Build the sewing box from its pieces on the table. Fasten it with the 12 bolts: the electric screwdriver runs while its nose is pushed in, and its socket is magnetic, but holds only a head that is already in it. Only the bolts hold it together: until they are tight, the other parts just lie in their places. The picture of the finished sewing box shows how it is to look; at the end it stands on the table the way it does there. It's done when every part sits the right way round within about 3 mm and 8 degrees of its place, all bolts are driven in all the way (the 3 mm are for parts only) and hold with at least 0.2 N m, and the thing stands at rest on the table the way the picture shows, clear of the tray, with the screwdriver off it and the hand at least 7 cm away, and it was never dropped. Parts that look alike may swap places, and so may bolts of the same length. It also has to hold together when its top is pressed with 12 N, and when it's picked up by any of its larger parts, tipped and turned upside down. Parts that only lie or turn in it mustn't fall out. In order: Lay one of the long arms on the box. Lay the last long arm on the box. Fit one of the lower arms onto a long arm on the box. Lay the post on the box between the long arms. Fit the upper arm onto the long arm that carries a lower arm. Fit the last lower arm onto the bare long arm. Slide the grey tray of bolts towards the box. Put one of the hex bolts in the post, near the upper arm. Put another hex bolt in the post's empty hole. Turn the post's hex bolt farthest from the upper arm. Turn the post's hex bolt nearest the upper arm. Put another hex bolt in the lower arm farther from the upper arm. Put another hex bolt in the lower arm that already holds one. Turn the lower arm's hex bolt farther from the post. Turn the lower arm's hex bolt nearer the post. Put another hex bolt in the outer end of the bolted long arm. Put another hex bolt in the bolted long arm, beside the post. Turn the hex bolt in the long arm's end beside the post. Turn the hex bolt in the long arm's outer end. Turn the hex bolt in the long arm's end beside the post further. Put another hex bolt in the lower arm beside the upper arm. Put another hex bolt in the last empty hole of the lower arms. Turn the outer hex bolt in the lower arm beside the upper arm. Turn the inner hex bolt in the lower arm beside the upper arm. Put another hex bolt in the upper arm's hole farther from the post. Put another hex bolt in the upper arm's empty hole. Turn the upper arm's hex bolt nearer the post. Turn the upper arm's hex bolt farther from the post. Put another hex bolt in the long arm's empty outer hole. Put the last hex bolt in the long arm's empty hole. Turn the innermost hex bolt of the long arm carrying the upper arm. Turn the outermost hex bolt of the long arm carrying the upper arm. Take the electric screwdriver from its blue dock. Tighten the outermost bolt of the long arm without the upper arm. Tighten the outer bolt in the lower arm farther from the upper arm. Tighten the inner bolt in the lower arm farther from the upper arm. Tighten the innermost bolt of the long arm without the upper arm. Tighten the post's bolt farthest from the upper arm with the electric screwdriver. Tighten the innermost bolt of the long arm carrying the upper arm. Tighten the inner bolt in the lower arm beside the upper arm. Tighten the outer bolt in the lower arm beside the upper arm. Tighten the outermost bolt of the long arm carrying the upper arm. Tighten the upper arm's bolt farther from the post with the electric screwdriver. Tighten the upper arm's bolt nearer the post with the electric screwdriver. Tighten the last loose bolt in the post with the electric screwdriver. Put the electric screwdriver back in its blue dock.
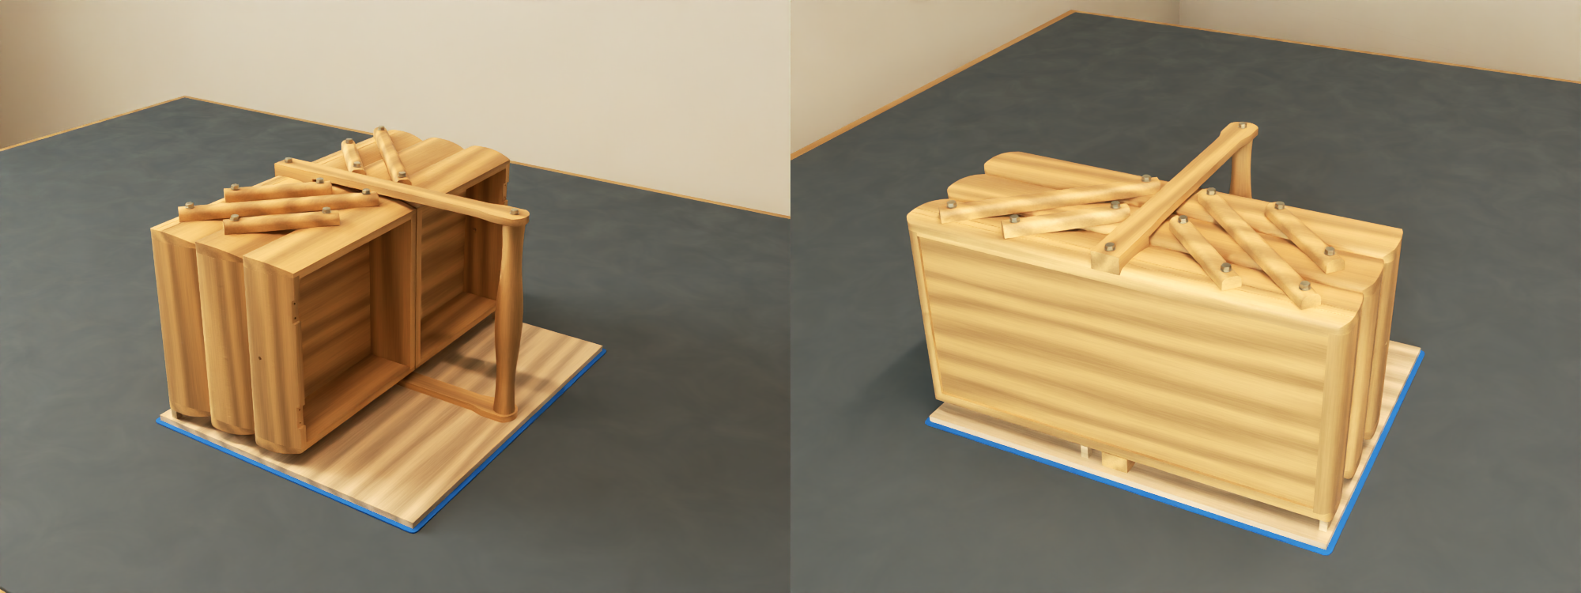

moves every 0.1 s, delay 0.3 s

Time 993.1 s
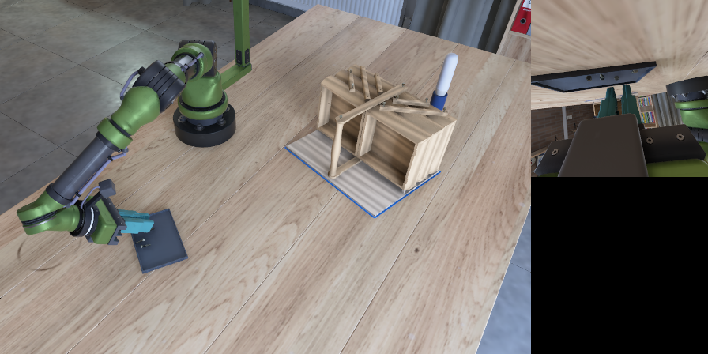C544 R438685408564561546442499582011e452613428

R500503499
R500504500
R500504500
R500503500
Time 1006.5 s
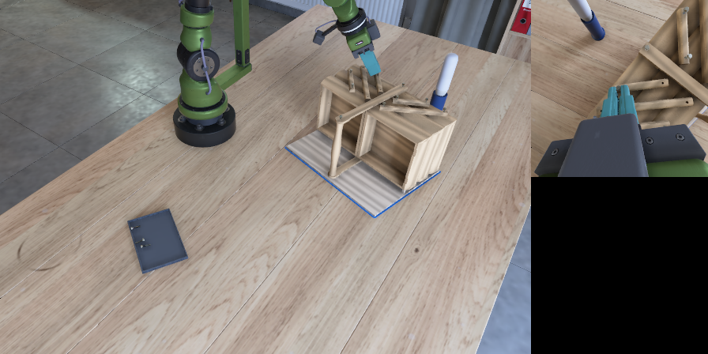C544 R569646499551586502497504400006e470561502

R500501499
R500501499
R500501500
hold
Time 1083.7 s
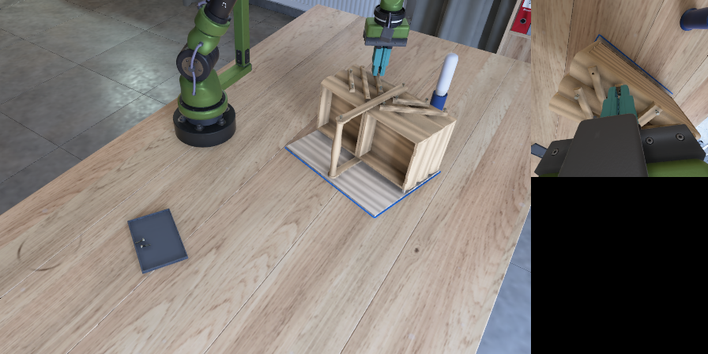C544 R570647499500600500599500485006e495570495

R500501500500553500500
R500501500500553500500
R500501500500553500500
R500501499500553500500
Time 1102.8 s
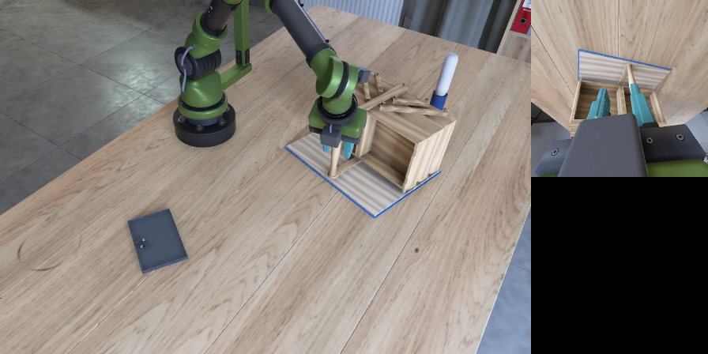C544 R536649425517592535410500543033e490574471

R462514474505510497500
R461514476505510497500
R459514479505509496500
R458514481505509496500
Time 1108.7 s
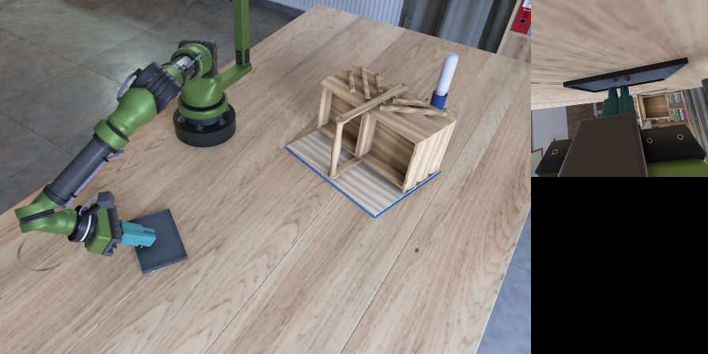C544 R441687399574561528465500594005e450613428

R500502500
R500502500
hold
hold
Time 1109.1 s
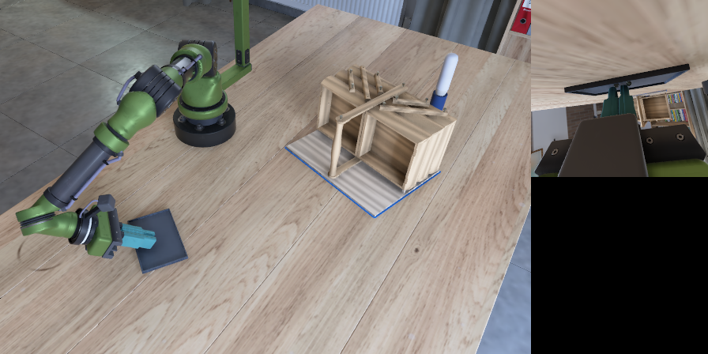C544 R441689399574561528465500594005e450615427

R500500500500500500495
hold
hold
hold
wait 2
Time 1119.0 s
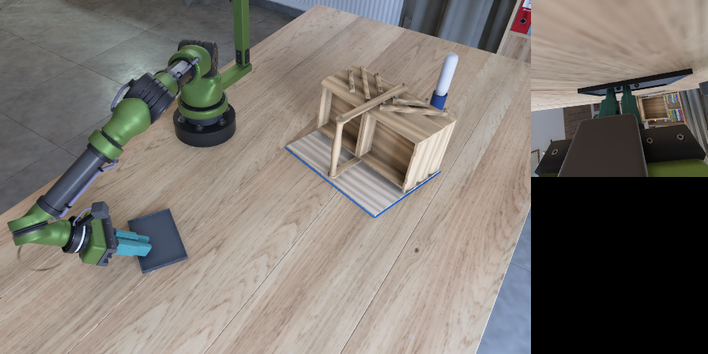C544 R439689395573561530462500592011e447618427

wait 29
R500500500
R500496500
R502490500500499500500
R507482500499497501500
R514476500498494503500
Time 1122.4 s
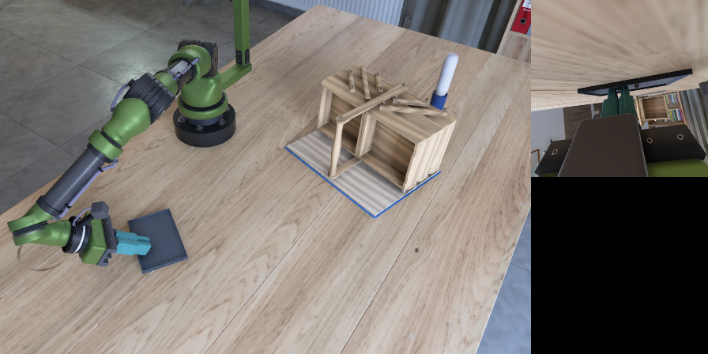C544 R439689395573561530462500592006e447618427

R525477500497489505500
R535482500496485506500
R539485501496483507500
R539485502495483507500
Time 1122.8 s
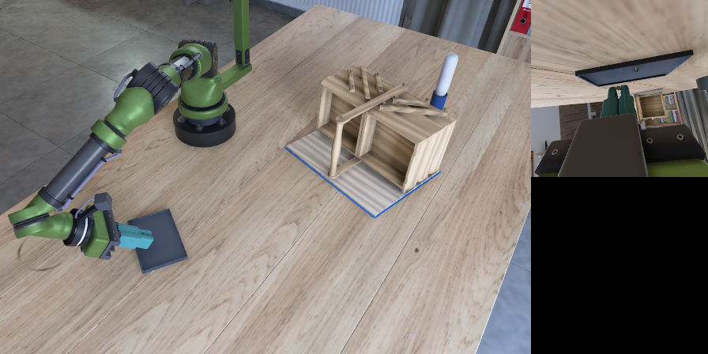C544 R442682395570563532458500591006e450612428

R540485503494483506500
R540485503494483506500e538485515
R539484504494483506500
R539484506494483505500
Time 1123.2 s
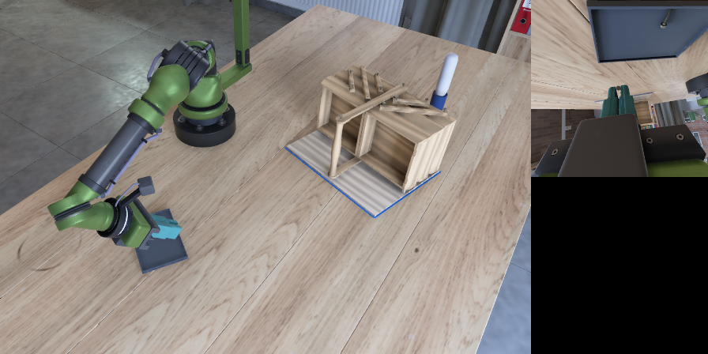C544 R458675396555572543438501578006e466603432

R539483508493484505500
R539484510493484505500
R538484511493483504500
R536484512493483503500
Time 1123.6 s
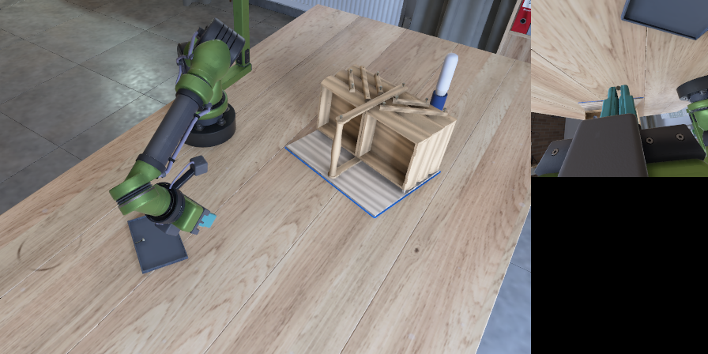C544 R475668398536580547420501560006e481596439

R536485513492483503500
R535486514492483503500e520487530
R535485516492483502500
R535483517492483501500
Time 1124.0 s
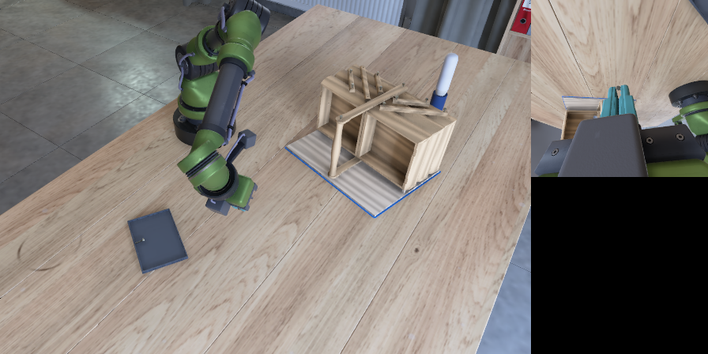C544 R491661403520587545408501538006e492589451

R534483519492483501500
R533483521492483500500
R532482522492484500500
R532482523491484499500
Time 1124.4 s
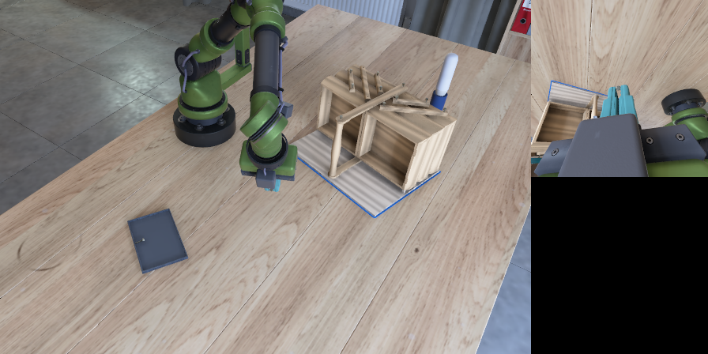C544 R506655409506593537401501514006e499583464

R532483524491483499500e498487532
R530483525492483498500
R529484526492483498500
R528486527492483497500
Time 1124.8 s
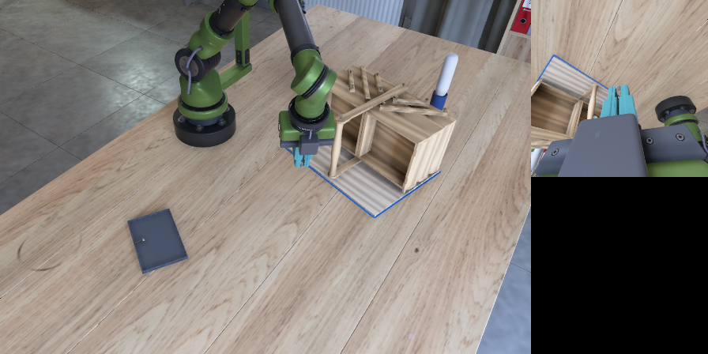C544 R520647419498597525401501489006e499576478

R526490528492483497500
R524493529493483496500
R523496531493484496500
R522497532493484495500
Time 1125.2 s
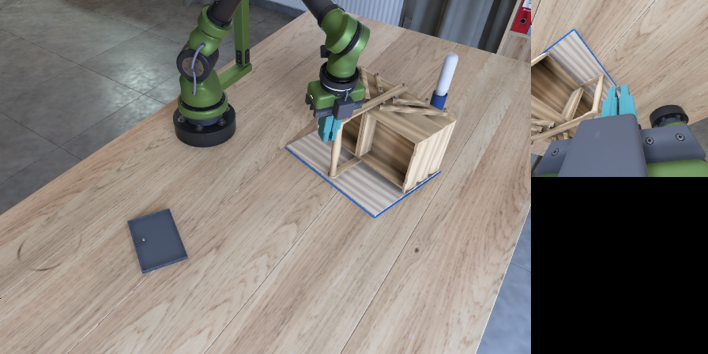C544 R533641430497599512407501464006e496571490

R521499534493483495500
R520500535494483494500
R519500535494483494500
R518500535494483494500
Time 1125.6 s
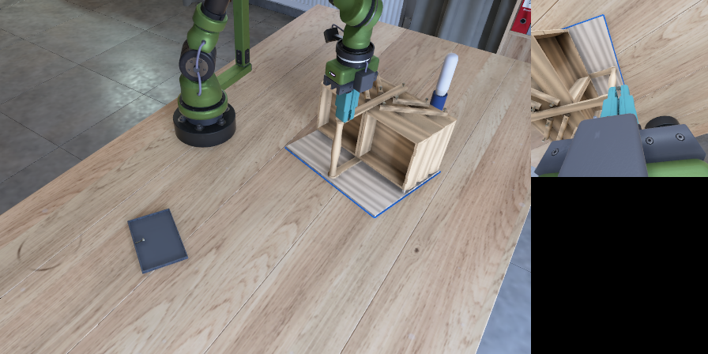C544 R543639443501600500419501442006e488566497

R516500536495483493500
R514499537496483493500
R512499538496483492500
R511499537496483492500
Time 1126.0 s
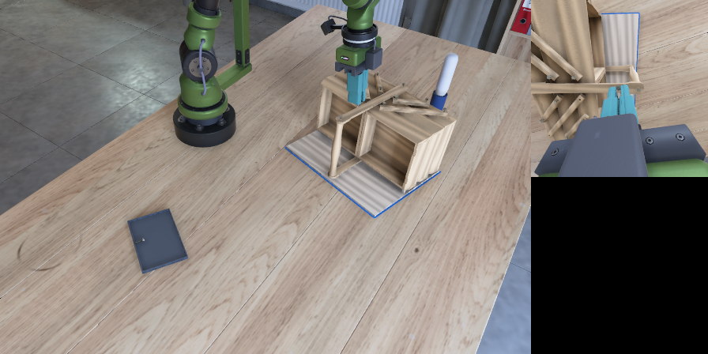C544 R551639458511599492436501423006e479563501

R510500538497484492500
R509500539497484492500
R507500540498483491500
R506499540499483491500
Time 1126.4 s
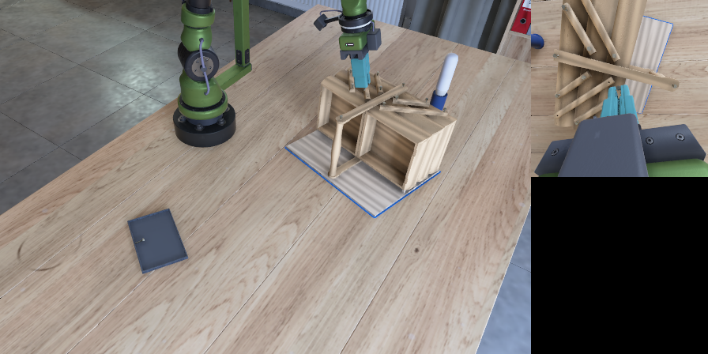C544 R556638474525596490458501409006e470562501

R504499540499483491500
R503499539499483492500e489500500
R502501536500485492500
R502503530500488493500
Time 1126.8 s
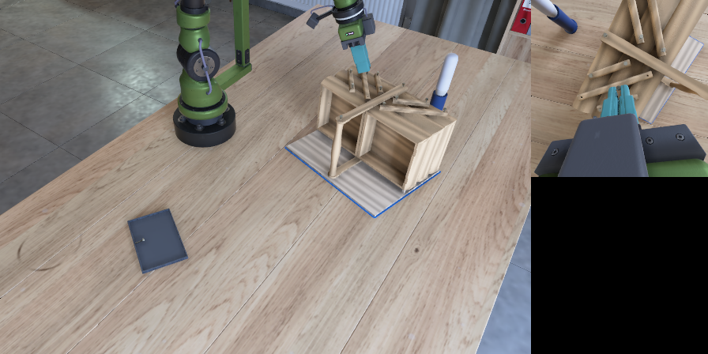C544 R560638491539592495481502402006e464561499

R501506521500491496500
R501509508
R501507501
hold
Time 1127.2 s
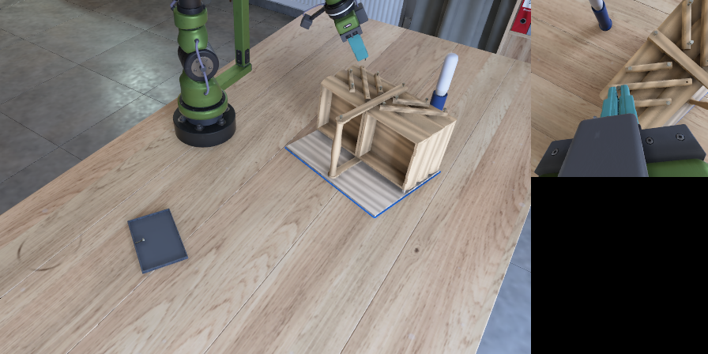C544 R561639506550587503503502400006e460561499

hold
hold
hold
hold
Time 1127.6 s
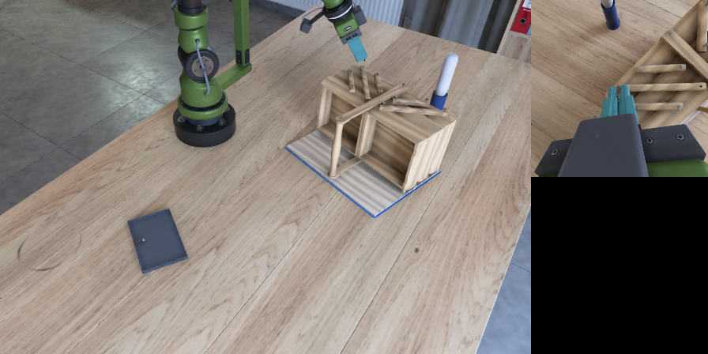C544 R561641508550586505507502400006e461561500

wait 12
R500501500
R500503501
R500506501
R500507500
R500506500
R500505500
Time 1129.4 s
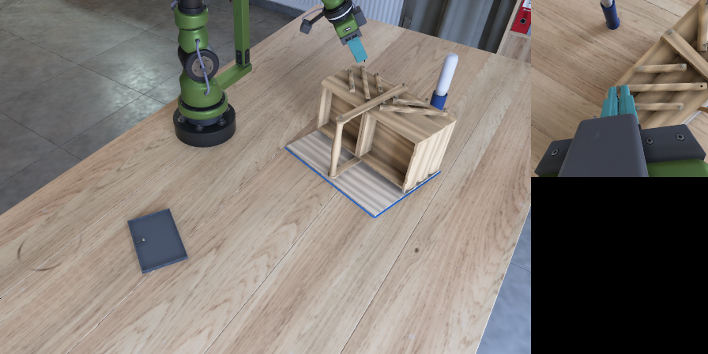C544 R561642508550586505507502400006e461561500

R500504500
R500503500
R500502500
hold
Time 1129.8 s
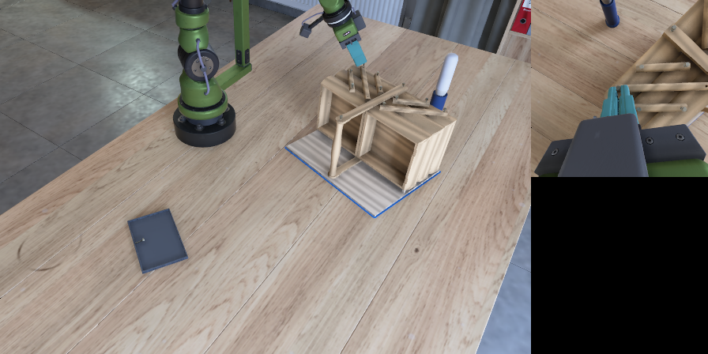C544 R561645508550586505507502400006e462561500

hold
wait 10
R500500500500499499500
R499501500500498497500
hold
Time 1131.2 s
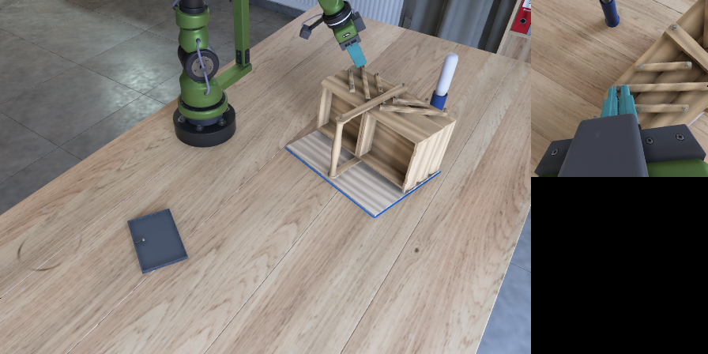C544 R561645508550586505507502400006e463561500

R500501500500499499500
R500501499
R500502500
R500502500
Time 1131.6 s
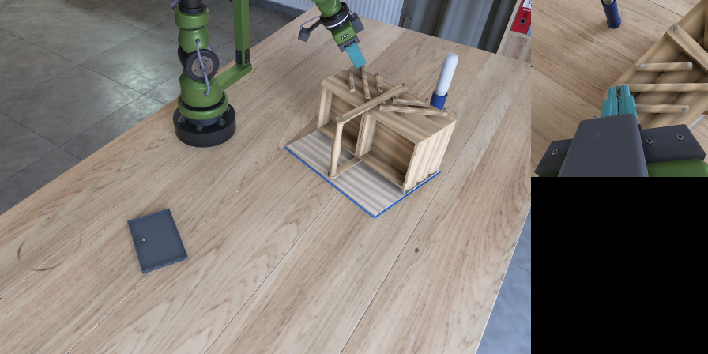C544 R561646508552585506509502400006e462561500

hold
R500501500
hold
hold
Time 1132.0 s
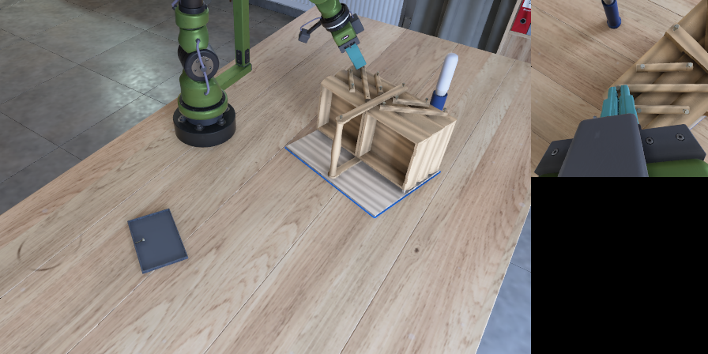C544 R561646508553585506509501400006e462561500

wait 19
R500500500500500504500
R500501500499500510500
R500501500499500509500
R500501500
R500501500
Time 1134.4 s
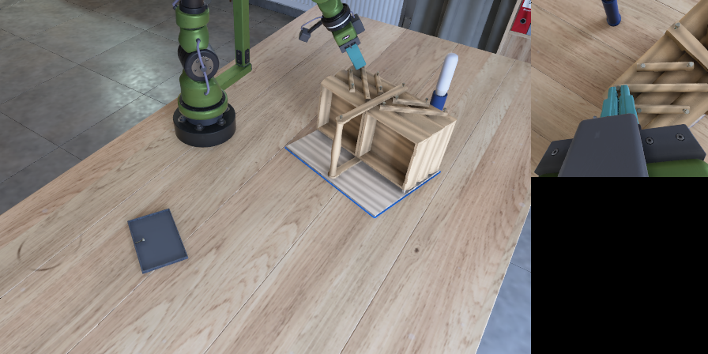C544 R561646508549587506509502400006e463561500

R500502500
hold
R500501500
R500501500
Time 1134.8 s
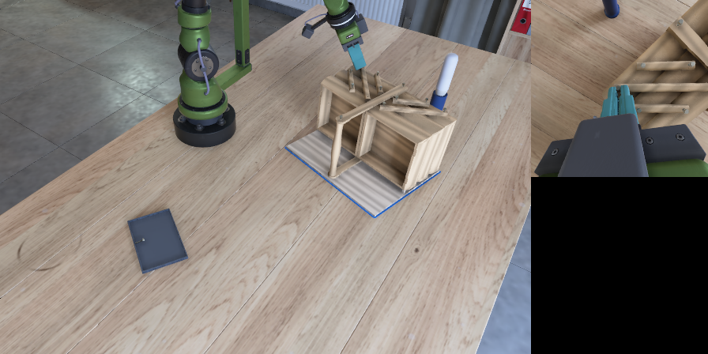C544 R561647508544590505509502400006e466561501

R500502500
R500502500
R500502500
hold
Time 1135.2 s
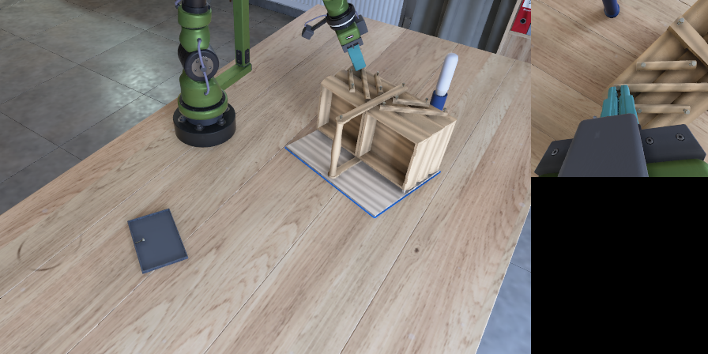C544 R561648508544590505509502400006e466561501

hold
hold
hold
hold
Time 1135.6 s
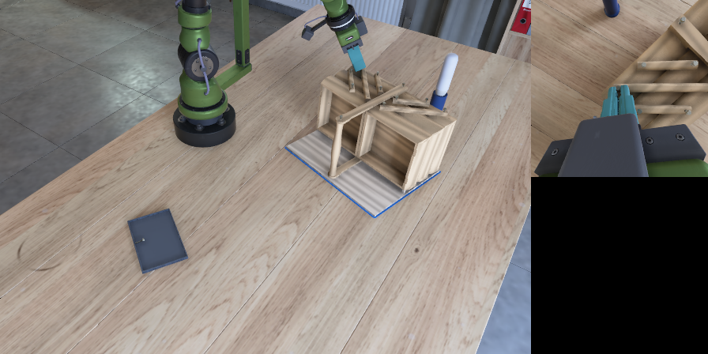C544 R561648508544590506509502400006e466561501

hold
hold
hold
hold
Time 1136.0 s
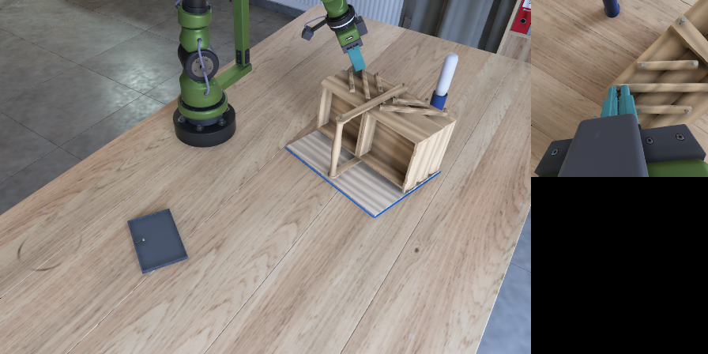C544 R561648508544590506509502400006e466561501

hold
hold
hold
hold
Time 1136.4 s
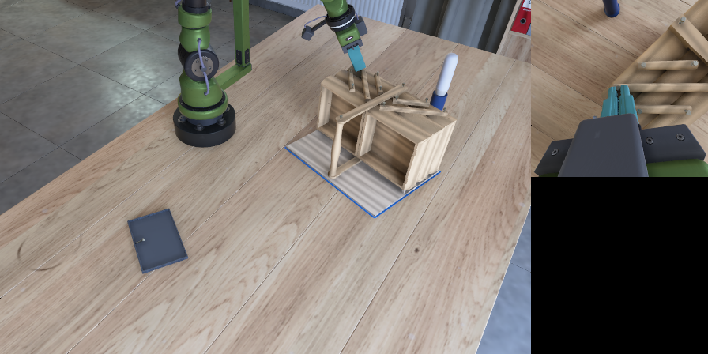C544 R561648508544590506509502400006e466561501

hold
hold
hold
hold
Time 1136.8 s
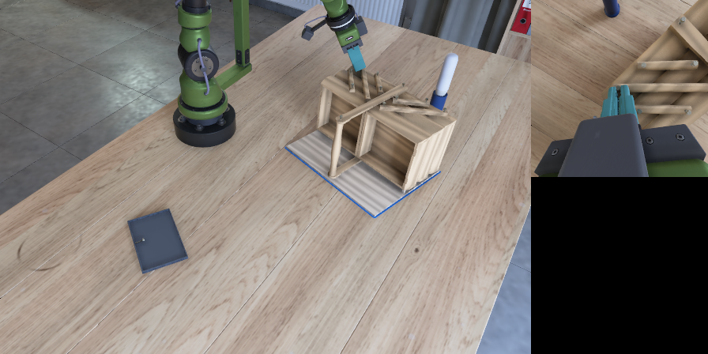C544 R561648508544590506509502400006e466561501

hold
R500500500500500500514
hold
R500500500500500500505
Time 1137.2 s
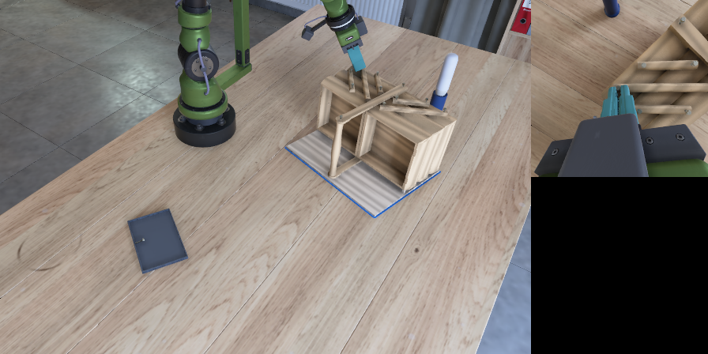C544 R561648508544590506509502400006e466561501

hold
hold
hold
hold
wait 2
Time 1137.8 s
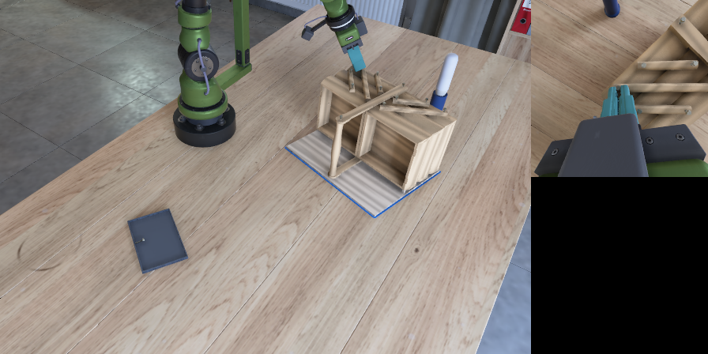C544 R561648508544590506509502400006e466561501

hold
hold
hold
hold
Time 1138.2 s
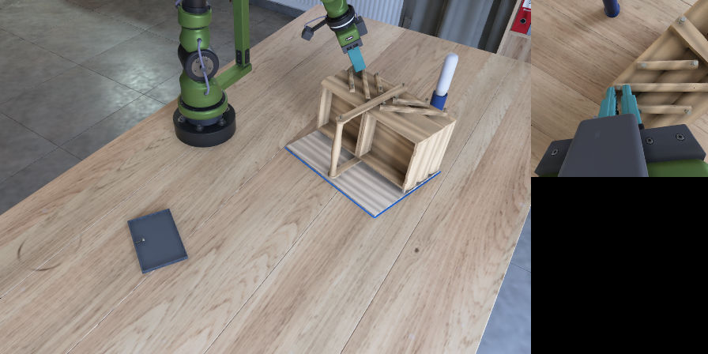C544 R561648508544590506509502400011e466561501

hold
hold
hold
hold
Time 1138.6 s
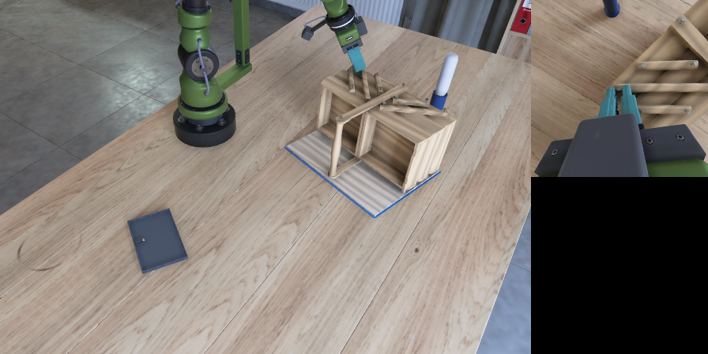C544 R561648508544590506509502400011e466561501

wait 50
R499496500
R498491500
R498482499
R498477495500500501508
R496481479499499505500
R495490462498498508516
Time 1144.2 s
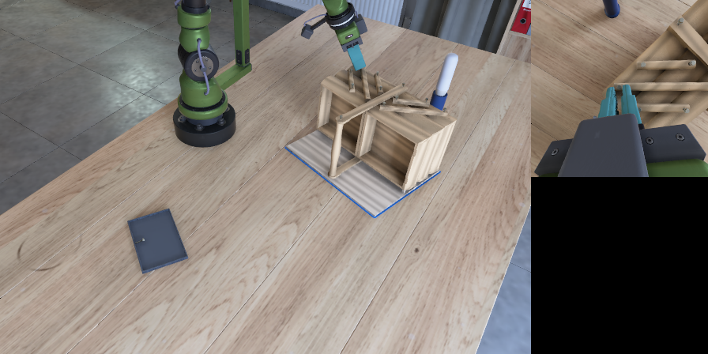C544 R560646508544590506509502400011e465561501

R494498453498497510500
R494501451498497511513
R492501451498497511500
R489501451498497511500
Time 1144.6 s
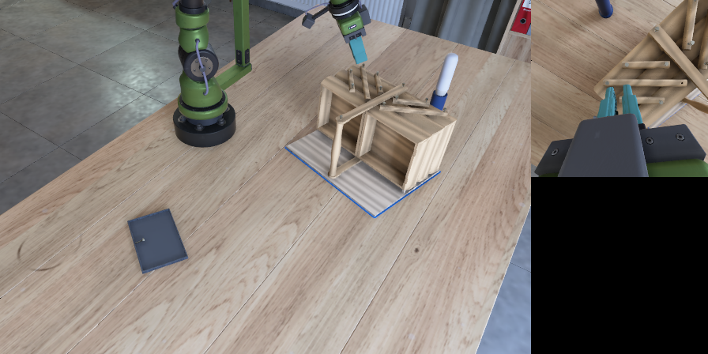C544 R559639500538592505511501401020e463561500

R486501451497497511500
R484500451497497511500
R481500452498497511500
R478501452498497511500
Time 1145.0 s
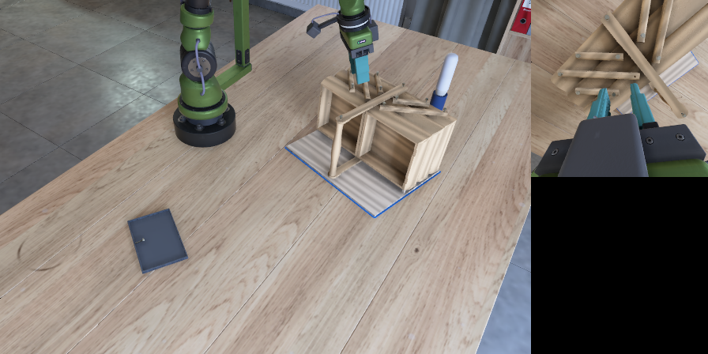C544 R555639479523597504515501401033e471562500

R474502454497497511500
R471502456497497511500
R470501457497497511500
R469500458497497511500
